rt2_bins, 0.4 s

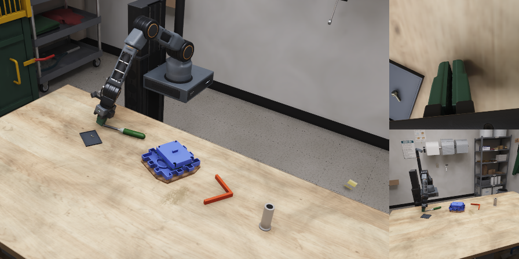R -67 -500 787, -28 -15 -95, -2 99 -15, 3. Base. Camera 1178 -1848 1964, -39 74 -55, 85 51 8

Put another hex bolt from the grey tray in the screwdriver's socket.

0 130 128 129 113 139 131 255 128 128 128
